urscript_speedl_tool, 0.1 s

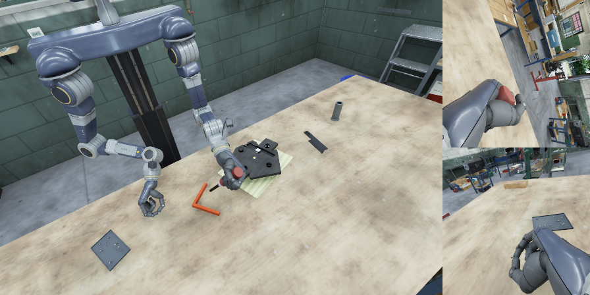R -335 727 425, 50 69 -53, -77 8 -63, 0, tips 18 39 106, 20 52 108, 7 45 63, -10 43 56, -22 42 51. L -41 523 369, -28 3 -96, -83 -51 23, 0, tips 36 -63 102, 19 -34 73, 5 -33 72, -9 -30 66, -22 -29 65. Base. Camera 829, -8 68 73, 99 12 0

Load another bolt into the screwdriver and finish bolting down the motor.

speedl(in_tool([0.029, -0.150, 0.069, 0.30, 0.18, -0.32]), a=5) # right
rq_move(254) # right
set_thumb([0.000, 0.000, 0.000]) # right
set_index([0.000, 0.000, 0.000]) # right
set_middle([0.000, 0.000, 0.000]) # right
set_ring([0.000, 0.000, 0.000]) # right
set_little([0.000, 0.000, 0.000]) # right
speedl(in_tool([0.025, -0.008, 0.174, 0.02, -0.11, -0.37]), a=5) # left
rq_move(254) # left
set_thumb([0.000, 0.000, 0.000]) # left
set_index([0.000, 0.000, 0.000]) # left
set_middle([0.000, 0.000, 0.000]) # left
set_ring([0.000, 0.000, 0.000]) # left
set_little([0.000, 0.000, 0.000]) # left
set_base([0.000, 0.000, 0.00])
